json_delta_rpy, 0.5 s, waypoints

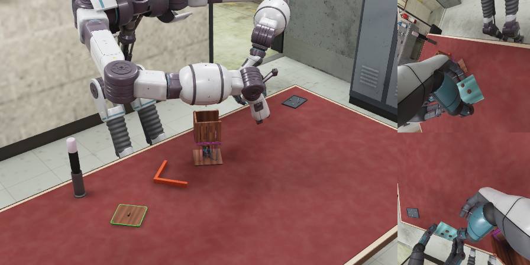R 629 162 218, -77 51 -38, 47 4 -88, 31, tips 21 32 153, 34 84 154, 9 84 154. L 547 224 203, 39 8 -92, 42 87 26, 72, tips 21 -8 153, 34 -101 154, 9 -101 154. Base. Camera 1909 -1137 1180, -67 53 -51, 63 78 -2

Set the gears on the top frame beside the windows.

{"right": {"position": {"x": -6.5, "y": 5.9, "z": -2.5}, "rotation": {"roll": -0.1, "pitch": -0.2, "yaw": -0.1}, "thumb": {"thumb_x": 0.1, "thumb_y": 0.3, "thumb_z": 0.0}}, "left": {"position": {"x": 5.1, "y": -15.1, "z": -6.5}, "rotation": {"roll": 0.1, "pitch": -0.7, "yaw": -1.8}, "grip": 0.48, "thumb": {"thumb_x": 0.7, "thumb_y": -15.9, "thumb_z": -0.4}, "index": {"index_x": -0.9, "index_y": 7.3, "index_z": -0.7}, "middle": {"middle_x": -0.3, "middle_y": 6.6, "middle_z": -1.2}}, "base": {"forward": 0.0, "left": 0.2, "turn_left": 0.0}}
